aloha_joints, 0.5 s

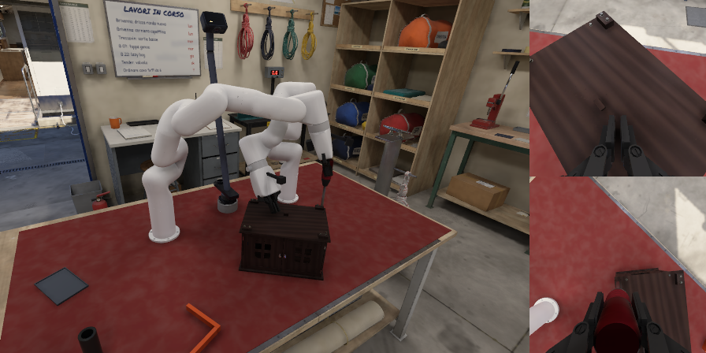R joints 40 20 19 78 -12 65 16, 439 194 354, 23 23 -94, 70 -71 0, 36. L joints 38 -10 19 138 -44 46 98, 374 6 207, 58 10 -81, 18 -98 0, 7. Camera 1110 -556 762, -74 52 -42, 55 83 5
[0.668, -0.173, 0.337, 2.407, -0.768, 0.801, 1.705, 0.08, 0.702, 0.352, 0.339, 1.353, -0.204, 1.136, 0.283, 0.41]

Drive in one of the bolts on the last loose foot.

[0.668, -0.173, 0.337, 2.407, -0.768, 0.801, 1.705, 0.10, 0.702, 0.358, 0.337, 1.366, -0.205, 1.127, 0.286, 0.30]
